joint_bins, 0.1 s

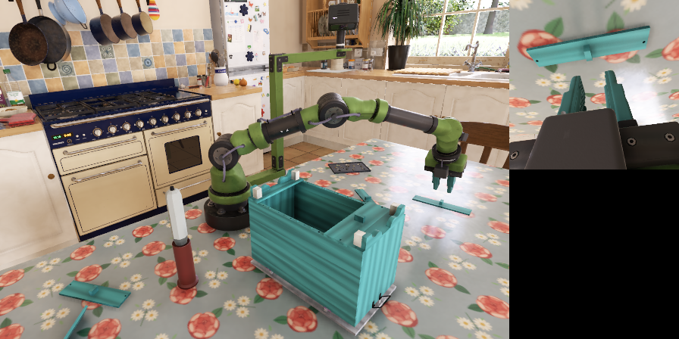R joints -44 64 12 44 -9 68 105, 376 534 66, -7 41 -91, -98 -18 -1, 27. Camera 718 -415 500, -75 53 -39, 59 80 -5

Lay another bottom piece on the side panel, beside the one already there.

129 131 128 130 130 123 128 72
